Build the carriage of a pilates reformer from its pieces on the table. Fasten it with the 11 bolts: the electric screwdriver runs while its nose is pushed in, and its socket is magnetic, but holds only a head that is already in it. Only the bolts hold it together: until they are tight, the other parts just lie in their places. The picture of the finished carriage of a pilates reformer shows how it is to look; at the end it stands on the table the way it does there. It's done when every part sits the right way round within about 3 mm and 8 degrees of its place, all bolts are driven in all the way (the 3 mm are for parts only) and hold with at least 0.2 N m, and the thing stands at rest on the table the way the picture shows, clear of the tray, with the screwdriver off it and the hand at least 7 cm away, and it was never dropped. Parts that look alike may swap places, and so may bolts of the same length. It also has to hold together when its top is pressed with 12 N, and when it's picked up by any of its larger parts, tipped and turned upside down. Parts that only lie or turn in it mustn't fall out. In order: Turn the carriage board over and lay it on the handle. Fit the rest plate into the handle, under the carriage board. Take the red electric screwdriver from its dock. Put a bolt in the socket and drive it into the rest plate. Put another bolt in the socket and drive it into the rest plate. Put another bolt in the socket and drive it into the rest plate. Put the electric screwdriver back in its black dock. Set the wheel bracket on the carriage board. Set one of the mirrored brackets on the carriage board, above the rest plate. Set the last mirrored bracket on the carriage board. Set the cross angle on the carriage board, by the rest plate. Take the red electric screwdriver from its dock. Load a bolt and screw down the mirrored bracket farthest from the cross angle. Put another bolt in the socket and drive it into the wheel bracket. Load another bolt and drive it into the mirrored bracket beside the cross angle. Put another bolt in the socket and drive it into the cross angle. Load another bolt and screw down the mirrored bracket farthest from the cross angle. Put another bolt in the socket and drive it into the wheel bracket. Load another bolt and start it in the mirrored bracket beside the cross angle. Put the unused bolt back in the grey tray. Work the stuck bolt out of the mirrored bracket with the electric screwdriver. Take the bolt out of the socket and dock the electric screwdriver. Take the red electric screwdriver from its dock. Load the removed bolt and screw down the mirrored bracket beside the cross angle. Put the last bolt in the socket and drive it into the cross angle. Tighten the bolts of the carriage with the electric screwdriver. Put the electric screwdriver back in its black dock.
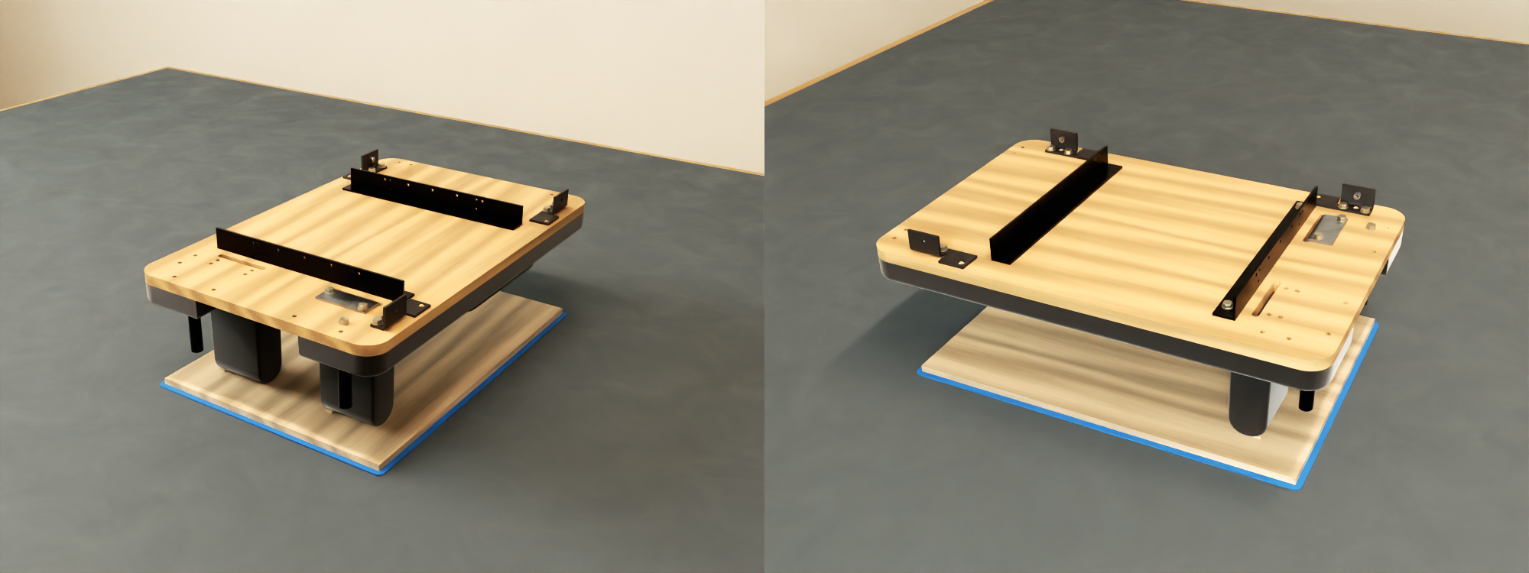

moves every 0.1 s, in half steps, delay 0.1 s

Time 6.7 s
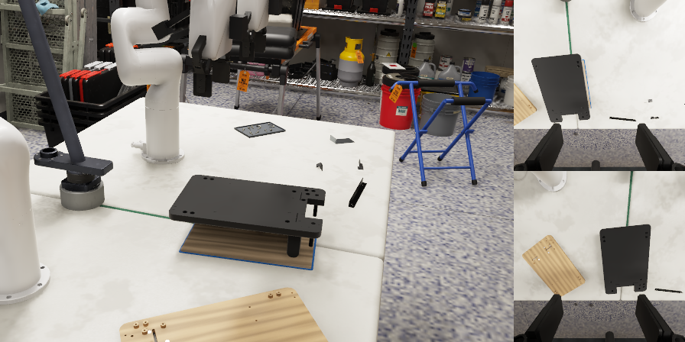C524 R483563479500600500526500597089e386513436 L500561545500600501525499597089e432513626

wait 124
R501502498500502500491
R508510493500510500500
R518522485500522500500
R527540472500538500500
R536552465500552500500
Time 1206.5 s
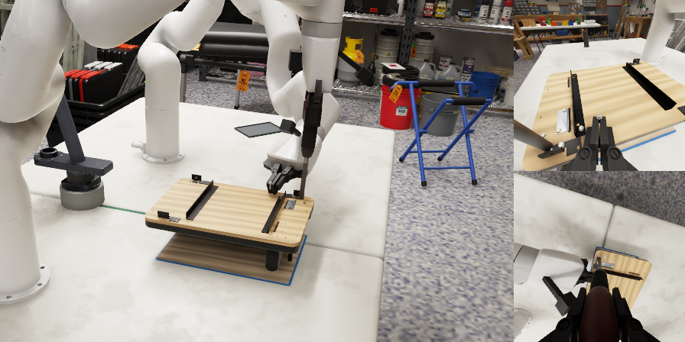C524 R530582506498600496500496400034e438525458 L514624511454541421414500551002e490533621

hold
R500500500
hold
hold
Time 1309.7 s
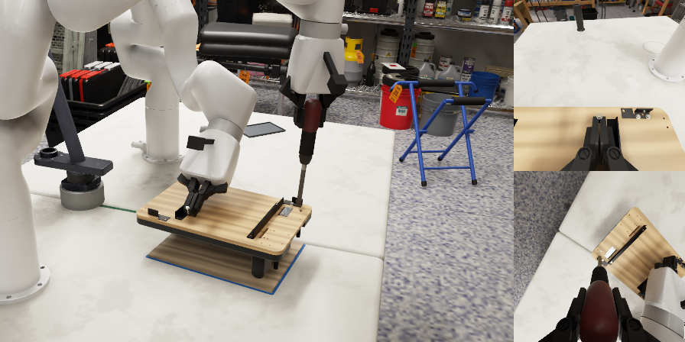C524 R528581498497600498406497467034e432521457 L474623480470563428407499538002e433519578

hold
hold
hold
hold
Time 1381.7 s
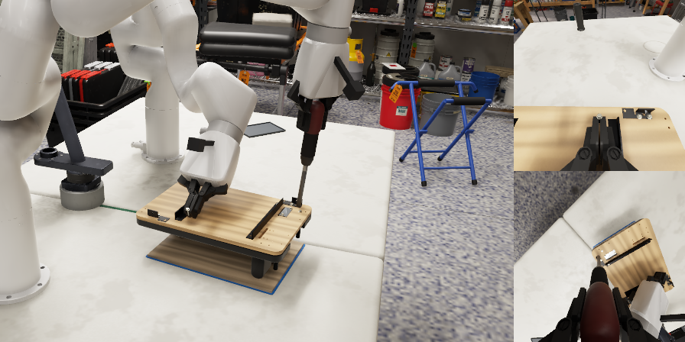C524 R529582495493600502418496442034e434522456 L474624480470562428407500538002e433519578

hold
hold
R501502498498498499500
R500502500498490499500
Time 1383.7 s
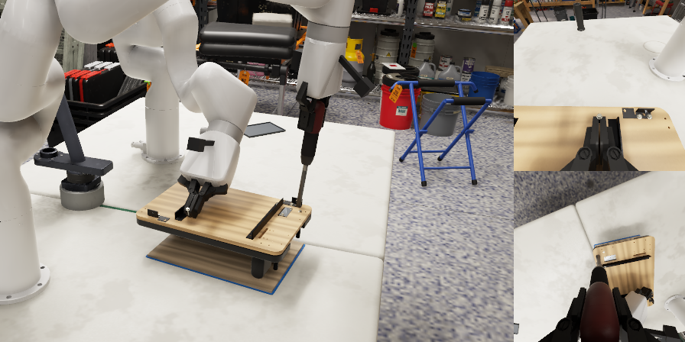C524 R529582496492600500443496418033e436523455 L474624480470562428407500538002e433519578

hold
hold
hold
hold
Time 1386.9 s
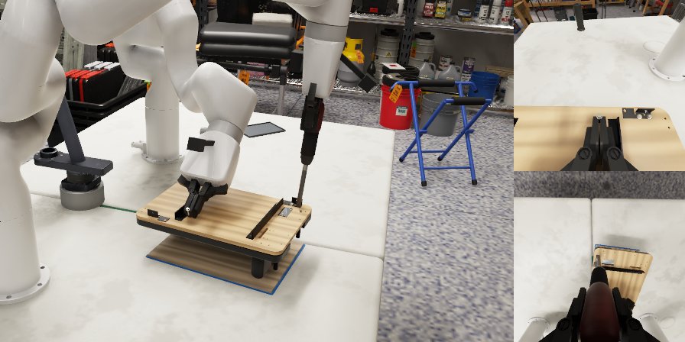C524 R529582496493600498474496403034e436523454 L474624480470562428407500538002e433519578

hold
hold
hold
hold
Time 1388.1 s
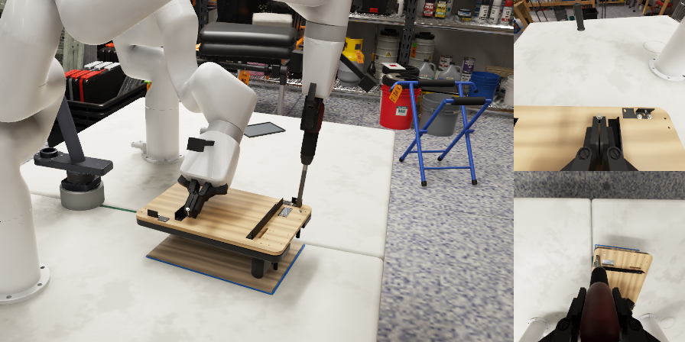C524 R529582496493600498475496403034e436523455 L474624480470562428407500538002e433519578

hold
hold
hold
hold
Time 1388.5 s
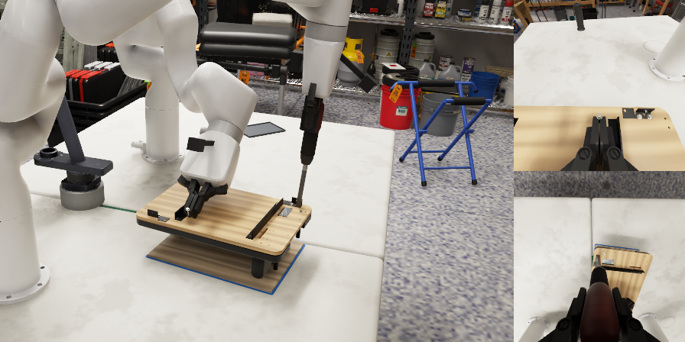C524 R529582496493600498475496403034e436524455 L474624480470562428407500538002e433519578

hold
hold
hold
hold
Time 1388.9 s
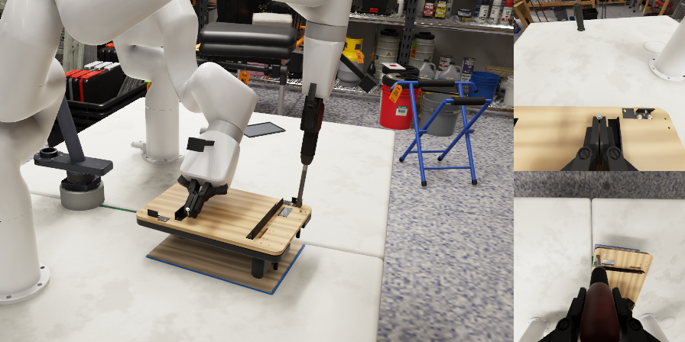C524 R529582496493600498474496403033e436523454 L474624480470562428407500538002e433519578

hold
hold
hold
hold
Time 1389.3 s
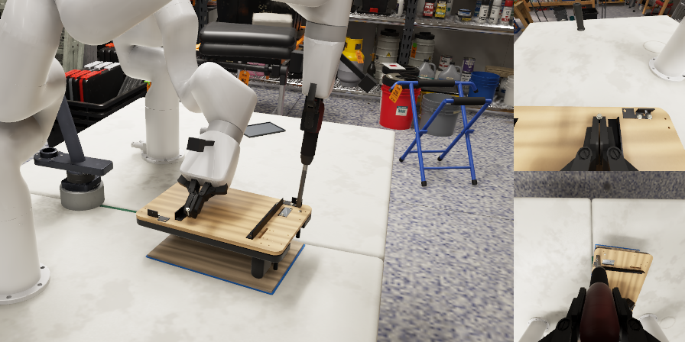C524 R529582496493600498475496403034e436524455 L474624480470562428407500538002e433519578

hold
hold
hold
hold
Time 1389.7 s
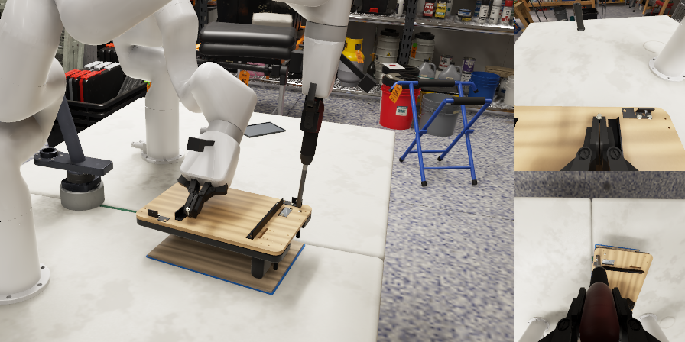C524 R529582496493600498474496403034e436524454 L474624480470562428407500538002e433519578

hold
hold
hold
hold
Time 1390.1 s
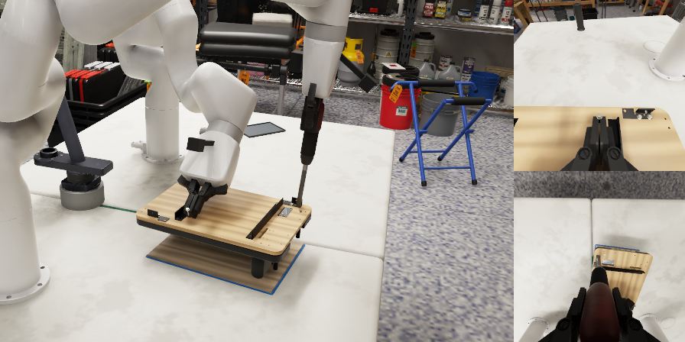C524 R529582496493600498474496403034e436523454 L474624480470562428407500538002e433519578

hold
hold
hold
R498500499499500495500
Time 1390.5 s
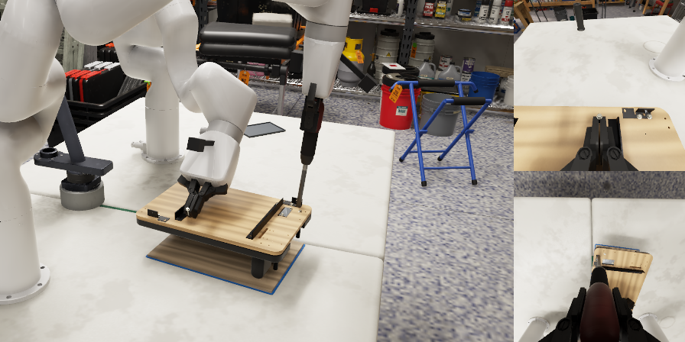C524 R528582496493600498475496403034e436524455 L474624480470562428407500538002e433519578

R494500499499500493500
R490500497500500491500
R490502497500500491500
R489502496499500493500
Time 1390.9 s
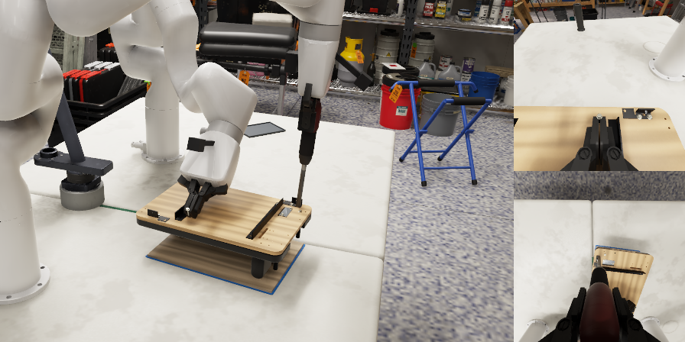C524 R527582496498600499474499403034e431520454 L474624480470562428407500538002e433519578

R489502499499500493500
R488502500
R493502501
hold
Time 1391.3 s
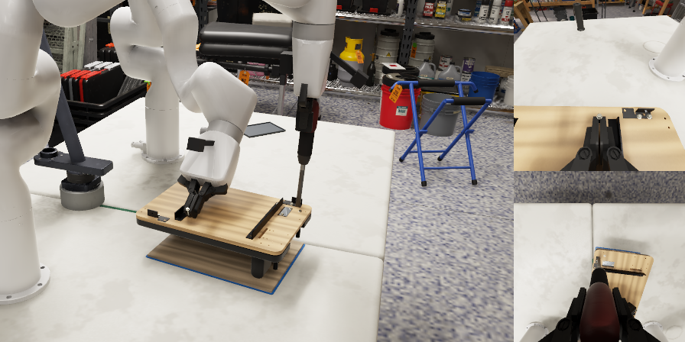C524 R526582495501600499474499403034e428519454 L474624480470563428407500538002e433519578

hold
hold
hold
hold
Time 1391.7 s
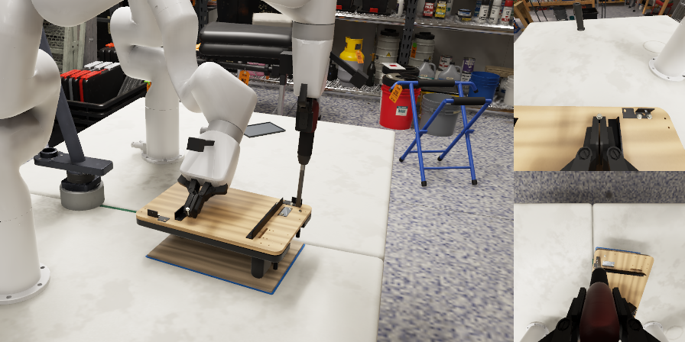C524 R526582495501600499474499403034e428519454 L474624480470563428407500538002e433519578

hold
hold
hold
hold
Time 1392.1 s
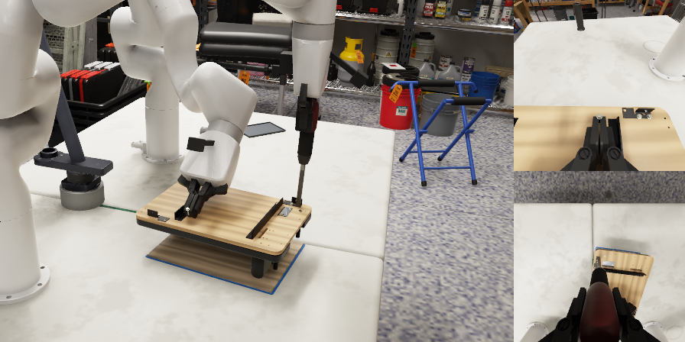C524 R526582495501600499474499403034e428519454 L474624480470563428407500538002e433519578

hold
R493506501
R496504500
hold
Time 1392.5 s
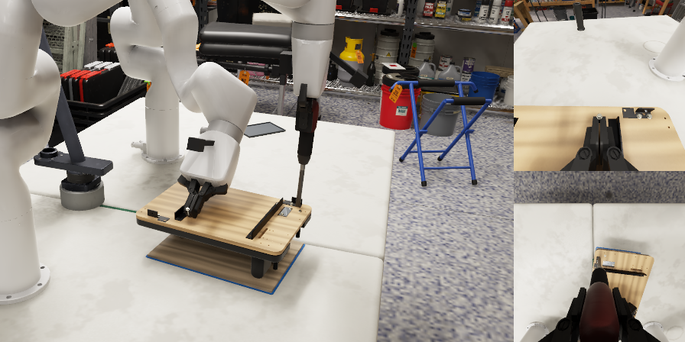C524 R526582495501600499474500403034e428519454 L474624480470563428407500538002e433519578

hold
hold
hold
hold
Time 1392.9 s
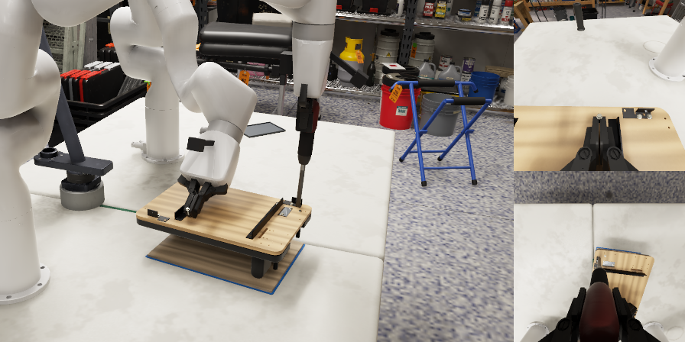C524 R526582495501600499474500403034e428519454 L474624480470562428407500538002e433519578

hold
hold
hold
hold
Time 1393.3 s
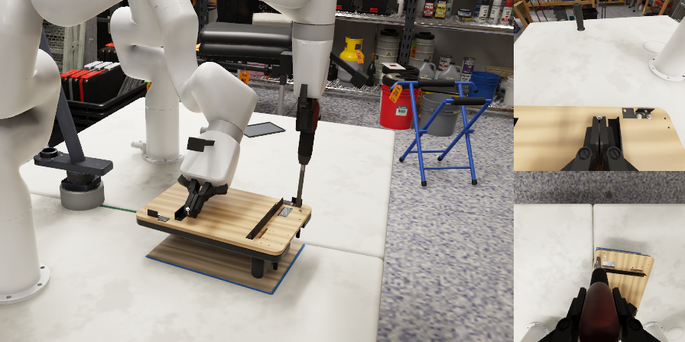C524 R526582495501600499474500403034e428519454 L474624480470562428407500538002e433519578

R493502501
hold
hold
hold
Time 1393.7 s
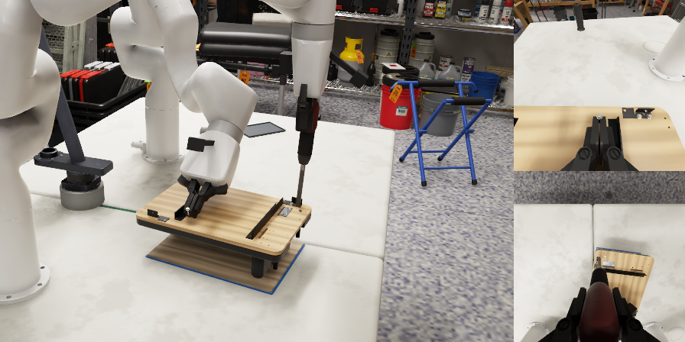C524 R526582495501600499474500403034e428519454 L474624480470562428407500538002e433519578

hold
hold
hold
hold
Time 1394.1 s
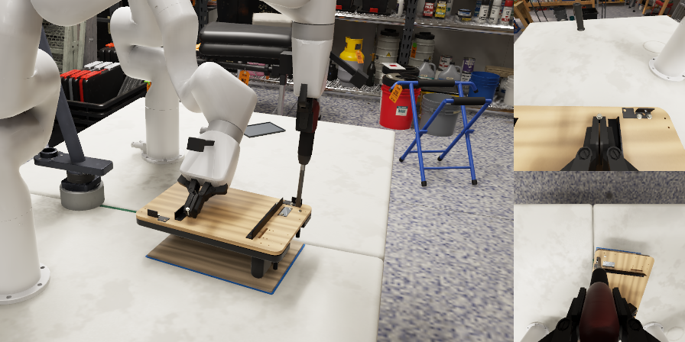C524 R526582495501600499474500403034e428519454 L474624480470562428407500538002e433519578

hold
hold
hold
hold
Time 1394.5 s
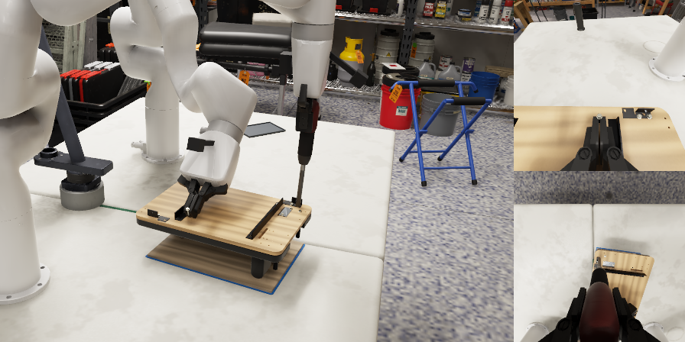C524 R526582495501600499474500403034e428519454 L474624480470563428407500538002e433519578

hold
hold
hold
hold
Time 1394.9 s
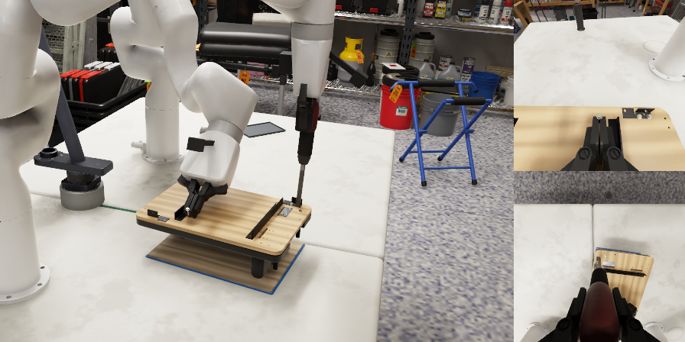C524 R526582495501600499474500403034e427519454 L474624480470563428407500538002e433519578

hold
hold
hold
hold
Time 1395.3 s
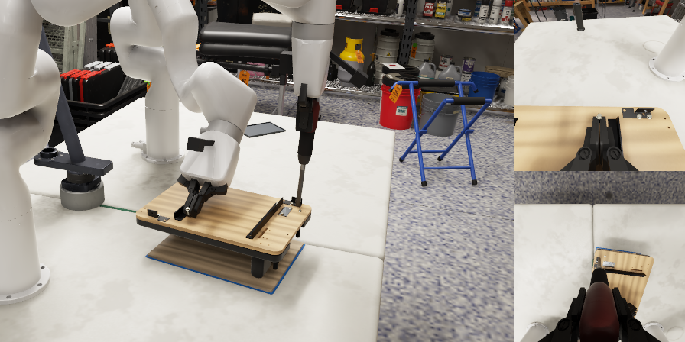C524 R526581495501600499474500403034e428519454 L474624480470563428407500538002e433519578

hold
hold
hold
hold
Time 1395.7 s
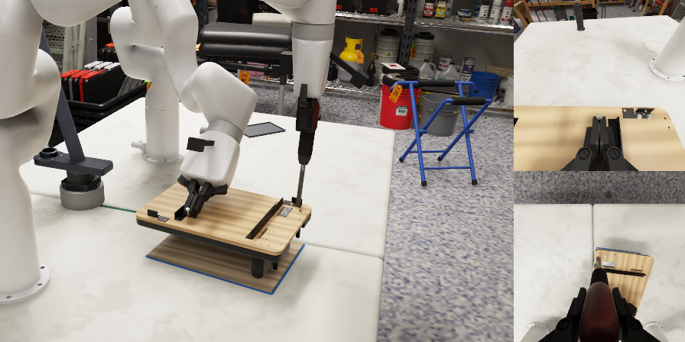C524 R526582495501600499474500403034e428519454 L474624480470563428407500538002e433519578

hold
hold
hold
hold
